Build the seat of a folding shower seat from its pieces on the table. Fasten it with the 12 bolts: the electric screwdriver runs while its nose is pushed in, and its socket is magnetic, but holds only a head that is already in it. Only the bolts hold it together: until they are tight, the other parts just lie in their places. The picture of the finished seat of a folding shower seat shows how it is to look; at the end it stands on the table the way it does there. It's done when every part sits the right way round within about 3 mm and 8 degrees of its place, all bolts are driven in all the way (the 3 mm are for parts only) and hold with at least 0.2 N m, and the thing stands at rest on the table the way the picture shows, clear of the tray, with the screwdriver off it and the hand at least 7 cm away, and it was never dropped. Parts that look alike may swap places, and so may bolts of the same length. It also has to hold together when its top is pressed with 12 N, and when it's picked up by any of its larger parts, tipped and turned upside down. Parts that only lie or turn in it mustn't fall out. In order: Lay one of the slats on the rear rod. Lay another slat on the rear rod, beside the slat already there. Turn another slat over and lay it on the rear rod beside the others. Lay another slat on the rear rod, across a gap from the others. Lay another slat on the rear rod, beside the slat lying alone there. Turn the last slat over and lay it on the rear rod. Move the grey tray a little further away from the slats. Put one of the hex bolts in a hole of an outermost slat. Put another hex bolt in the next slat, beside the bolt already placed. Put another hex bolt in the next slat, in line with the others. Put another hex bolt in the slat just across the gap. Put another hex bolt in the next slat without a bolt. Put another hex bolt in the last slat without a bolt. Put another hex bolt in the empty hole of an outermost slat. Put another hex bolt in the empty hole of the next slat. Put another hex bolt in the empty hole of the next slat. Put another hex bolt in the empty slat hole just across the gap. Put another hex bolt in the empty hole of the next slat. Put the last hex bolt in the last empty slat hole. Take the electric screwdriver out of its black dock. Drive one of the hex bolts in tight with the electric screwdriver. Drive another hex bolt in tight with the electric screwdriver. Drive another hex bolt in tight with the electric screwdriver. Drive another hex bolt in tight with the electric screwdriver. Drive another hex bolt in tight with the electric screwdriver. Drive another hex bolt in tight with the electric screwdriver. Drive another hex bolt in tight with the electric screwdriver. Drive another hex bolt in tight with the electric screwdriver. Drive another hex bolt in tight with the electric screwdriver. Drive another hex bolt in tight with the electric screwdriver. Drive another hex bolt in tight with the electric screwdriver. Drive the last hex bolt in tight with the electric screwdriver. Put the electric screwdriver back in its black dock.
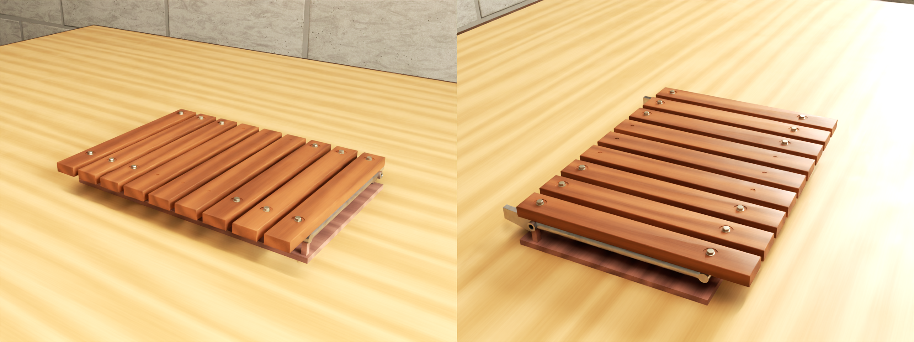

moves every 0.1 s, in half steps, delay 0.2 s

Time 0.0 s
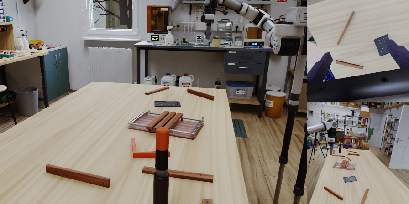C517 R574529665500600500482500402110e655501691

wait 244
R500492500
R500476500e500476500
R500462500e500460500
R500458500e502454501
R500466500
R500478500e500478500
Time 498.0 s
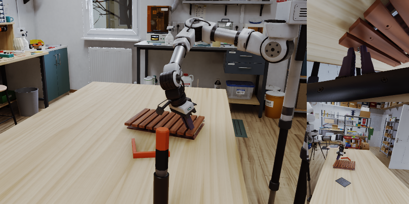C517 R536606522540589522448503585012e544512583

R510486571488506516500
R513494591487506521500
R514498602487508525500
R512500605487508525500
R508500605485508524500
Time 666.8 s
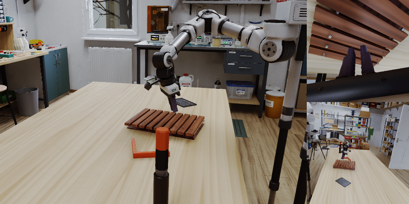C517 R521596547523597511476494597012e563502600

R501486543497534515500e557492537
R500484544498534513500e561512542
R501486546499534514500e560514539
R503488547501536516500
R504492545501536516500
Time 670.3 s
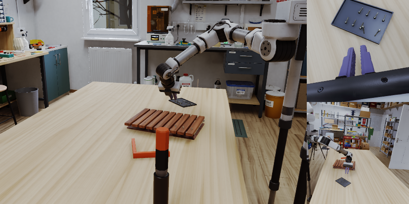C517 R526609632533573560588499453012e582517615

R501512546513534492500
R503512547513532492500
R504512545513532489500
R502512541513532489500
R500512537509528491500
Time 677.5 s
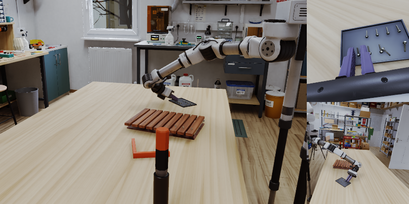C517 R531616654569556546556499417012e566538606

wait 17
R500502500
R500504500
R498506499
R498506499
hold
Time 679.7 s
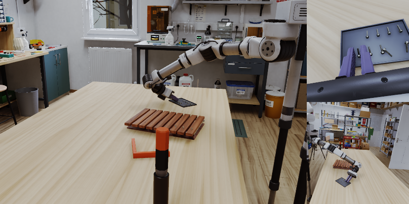C517 R531617654569556546556499417012e566539606

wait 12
R500502500499500502488
hold
hold
R500502500500500500500
hold
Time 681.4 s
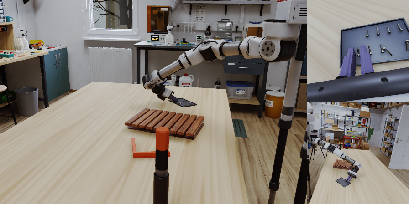C517 R531617654568556546556500417006e566539606

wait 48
R500500500
R500492500
R498480496499500502500
R491468486496498505500
R478462469493496510500
R462464450488492516500
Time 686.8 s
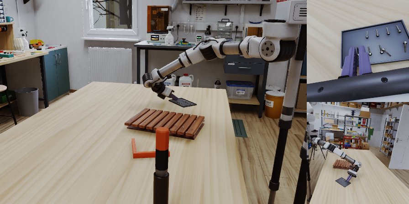C517 R530614652567558546557500418006e567535607

R448468435483490523500
R444470424479488525500
R441474418476488527500
R440474416474488526500
R437474417474488526500
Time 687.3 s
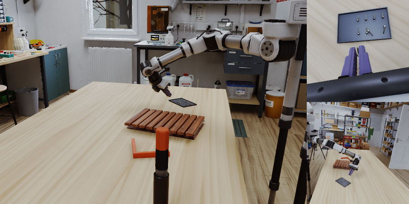C517 R517605634549577541565499424006e571524610

R435472416474488526500
R438474412474488526500e503498502
R442476410472486524500
R450480409472486524500
R460486406471486523500
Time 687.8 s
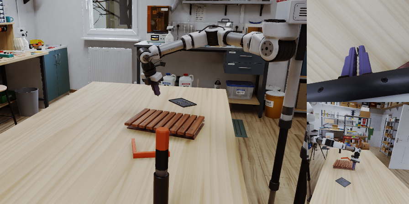C517 R500598611525594525574498432006e572521611

R472494403469486522500
R483502398470486520500
R490508396470488520500
R491510394469488519500
R491510394467486518500
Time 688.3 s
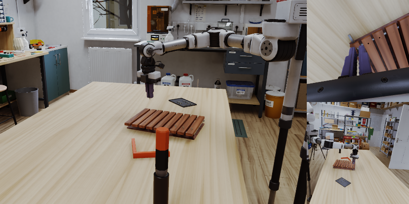C517 R493596581501600498583498444006e576526613

R490510396467486518500
R492512400467486518500e510560500
R493512398467486518500
R494514404469488515500
R493516421475490511500
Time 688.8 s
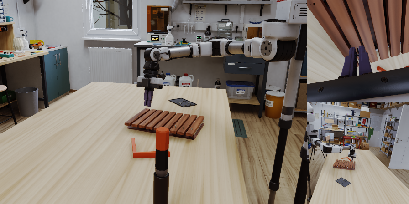C517 R490599553487594467590497456006e579539613

R495520442481492509500
R496522468489496505500
R499518487496498502500
R500514497
R500510500
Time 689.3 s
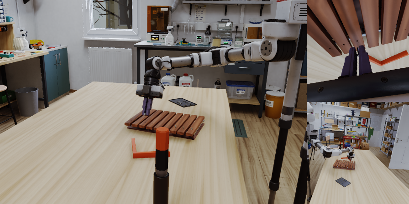C517 R489604543485589456592497461006e578549611

hold
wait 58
R500502500
R501506498
R503508500
R502506501
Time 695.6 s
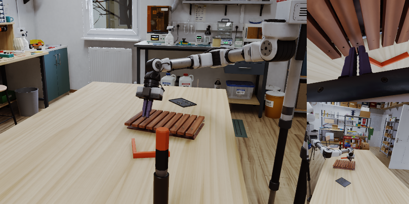C517 R489605543485589456592497461006e578549611

R502506501
R500506500
R500504500
R498504499
hold
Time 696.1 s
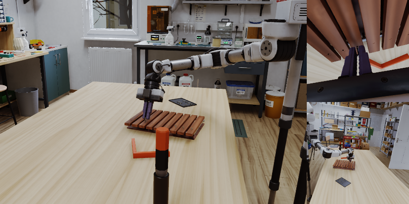C517 R490607543485589456592497461006e579550611

R501502498
hold
R502500501
R500500503
R499500502
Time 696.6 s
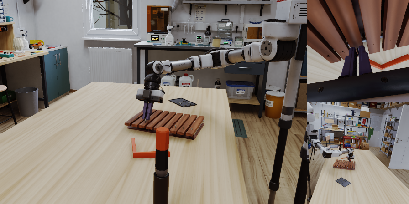C517 R490608543485589456592497461006e579550611

R497500500
hold
R498500499
hold
R501500498
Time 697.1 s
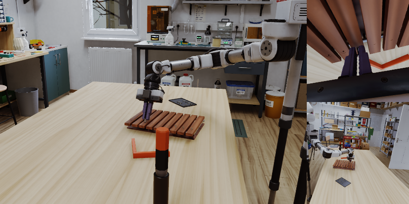C517 R489608543485589456592497461006e578550610

R503502500
R502502501
R499502502
R498504499
hold
R500504500
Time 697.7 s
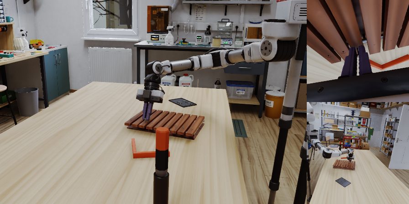C517 R490608543485589456592497461006e578551610

hold
hold
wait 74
R503500500
hold
R501500498
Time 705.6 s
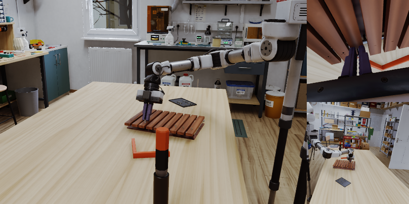C517 R490609542485589456592497461006e579551610

R501500498
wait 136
R500500500500500500515
R500500500500500500503
R500500500500500500506
hold
R500498500
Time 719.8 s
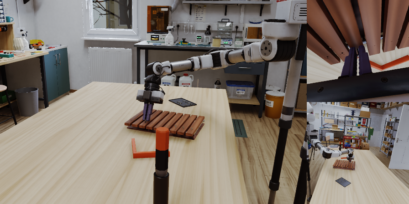C517 R490609542485589456592497461018e579551610

R500492500
R500484503
R502474511504502498500
R505462524508504496500
R512452541515506493500
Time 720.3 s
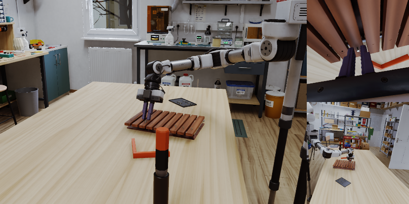C517 R490605543485589457592497461012e579549611

R521446560521510491500
R528444573527512487500e513434517
R533444581528512486500
R533446581529514484500
R533452581530514482500
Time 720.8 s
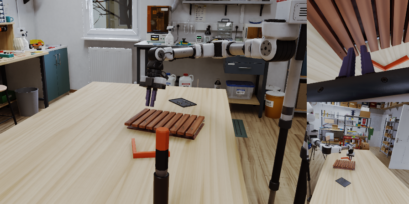C517 R496591560490597477588497452012e582533615

R533470581531514481500
R531490582530514480500
R533514584528514478500
R535530585528514478500
R533536584528514478500
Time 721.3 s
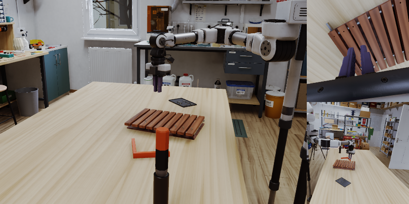C517 R505586582507600504580497440012e583518616

R531536582528514478500
R531536582528514478500
R533536584528514476500e483508493
R532538585526514474500
R529542586526512474500
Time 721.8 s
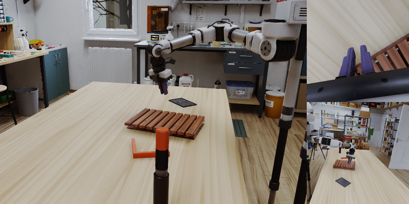C517 R514596604529592527570498429012e580517614

R528538587526512474500
R531536587523514475500
R532536585522514474500
R534536582522512474500
R532534575522512474500
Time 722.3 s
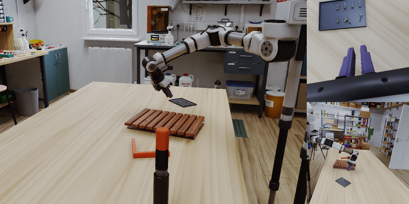C517 R522605626552576539561499421012e572524611

R525532568519510477500
R518524550512506484500
R512516531507504490500
R507508515
hold
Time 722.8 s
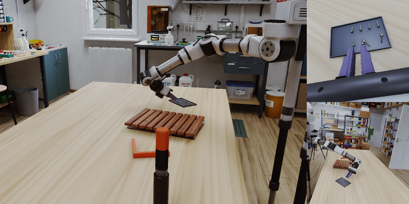C517 R529612643569558543553499415012e565534606

hold
hold
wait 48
R502502501
R506506505
R512512511
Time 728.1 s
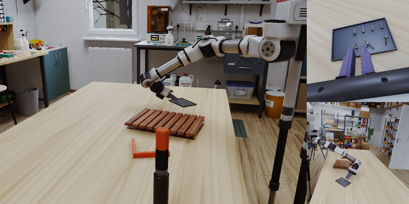C517 R530614644570557544553500415012e565534606

R518516516
R518516516
R515512513
R510508510
R506504505
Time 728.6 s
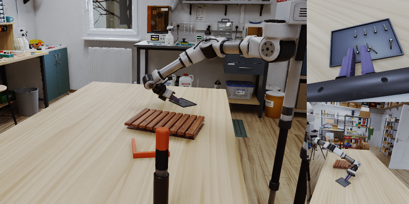C517 R533617648570557544553500415012e568536607

R503504502
hold
hold
R500502500500500500488
hold
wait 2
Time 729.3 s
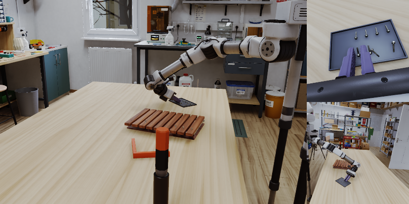C517 R534617649570556544553500415012e568536608

hold
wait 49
R500498500
R501490498
R498478496499498502500
R488468486496498505500
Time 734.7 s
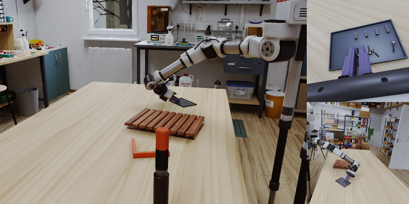C517 R535617648570556544553500415006e569535608

R476464472492496511500
R461468452485492517500
R447470437482490521500
R440474426478488526500
R441474422477488528500
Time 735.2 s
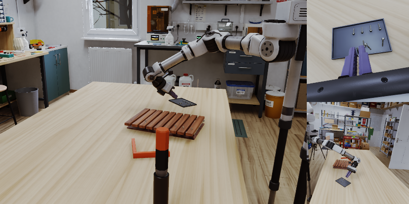C517 R526608639560569542558499419006e571526610

R441476418474488528500e516484509
R438478415473488527500
R436480418474488526500
R432482420472486524500
R429484421472486524500
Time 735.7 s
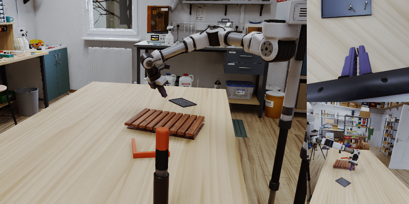C517 R509602617535589529568497427006e574521611

R432482420471486523500
R435480420471486523500
R439480418471486523500
R443482416469486522500
R449490413469486519500
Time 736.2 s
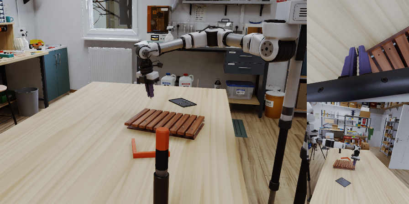C517 R490596593510599505579495439006e571523610

R462498410469486519500
R477508406469486519500
R490516401470486518500
R498520397468486516500e512558504
R503522398469486515500
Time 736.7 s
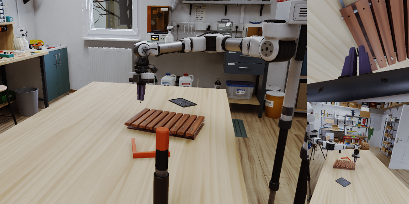C517 R482596570495598479586494450006e571532610

R503524408471488513500
R502526422476490509500
R501526444482494507500
R501524468492496504500
R499520487496498502500
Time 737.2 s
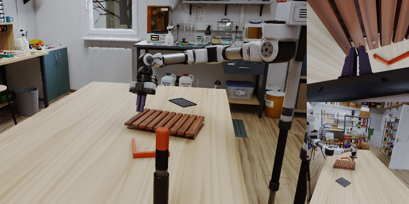C517 R483603547488589456592493460006e573546609

R498514496
hold
R498502499
hold
hold
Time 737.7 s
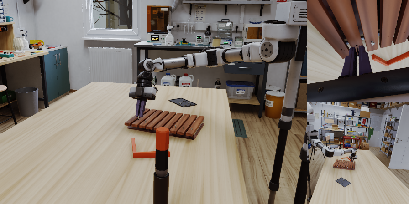C517 R482606546488588455592493461006e572548608

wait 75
R502502501
R502504501
R500506500
R498506499
R498506499
R498506499
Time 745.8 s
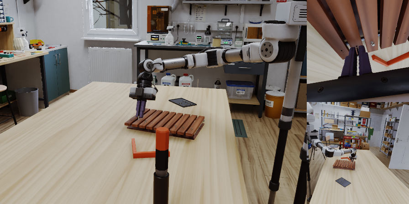C517 R482607546488588455592493461006e572549608

hold
R500502500
R501502498
hold
R502502501
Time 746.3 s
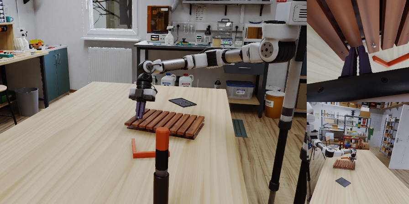C517 R482608545488588455592493461006e572549608

R499500502
R496498502
R497498500
R498500499
R501502498
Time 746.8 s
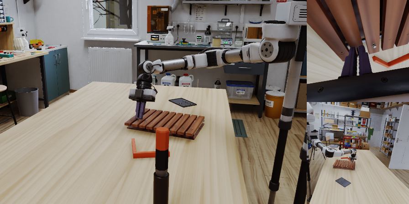C517 R482608546488588455592493461006e572549608

hold
R503502500
hold
hold
R499502502
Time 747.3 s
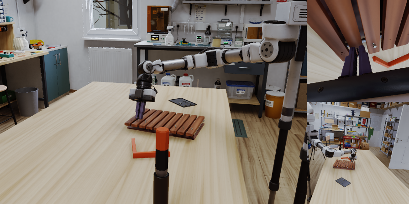C517 R482608545488588455592493461006e572549608

hold
R499502502
R499500502
hold
hold
hold
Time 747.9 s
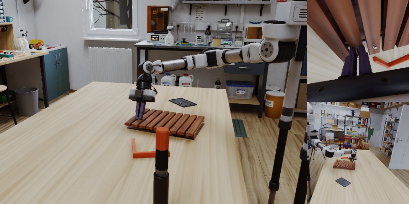C517 R482608546488588455592493461006e572549608

hold
hold
hold
hold
hold
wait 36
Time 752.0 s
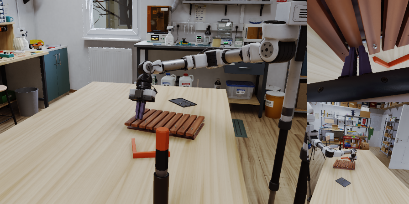C517 R482608546488588455592493461006e572549608

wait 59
R500500500500500500514
R500500500500500500503
R500500500500500500506
hold
hold
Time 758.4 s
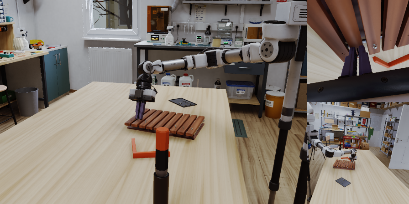C517 R482608546488588455592493461006e572549608

hold
hold
R500496500
R500490503
R501480508503502500500
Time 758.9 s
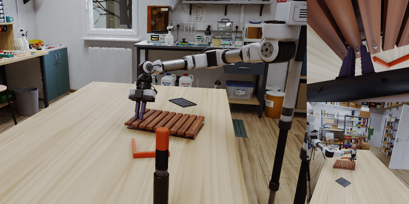C517 R482608546488588455592493461012e572549608

R503472517507502498500
R504468538512506494500
R504470562519510491500
R504474582523512489500e501456508
R503478594528514486500
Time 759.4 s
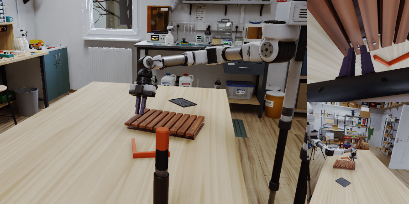C517 R483602552489592461590493458012e573541610

R504482602531516485500
R512482603530516482500
R523488601530516482500
R532492595530516482500
R545502587530516480500
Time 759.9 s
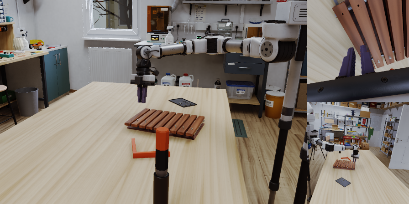C517 R486596581500599490582494443012e572528611

R554512579528516478500
R561522572528516478500
R566524568528516478500
R568524570527516477500e509498504
R567524571526516474500
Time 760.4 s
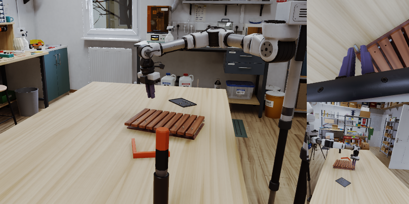C517 R499599600518598512572496431012e575522612

R567524574524516473500
R566520576524516473500
R566522576524514473500
R565524574522514474500
R564524572520516473500
